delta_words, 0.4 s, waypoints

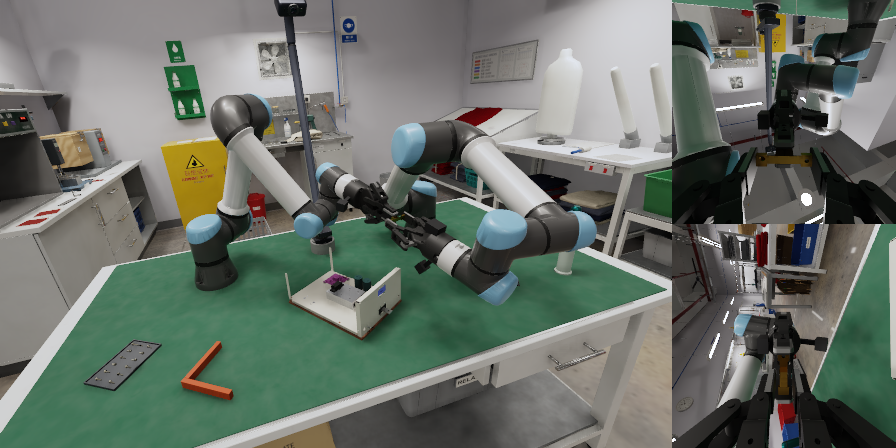R 114 314 801, 58 26 -77, -16 97 20, 18. L 140 325 768, -58 -26 77, -80 0 -60, 56. Camera 1360, -3 38 92, 100 8 0

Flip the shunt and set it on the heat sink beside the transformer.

R right 0 tipaway 0 close 18 L right 0 close 10
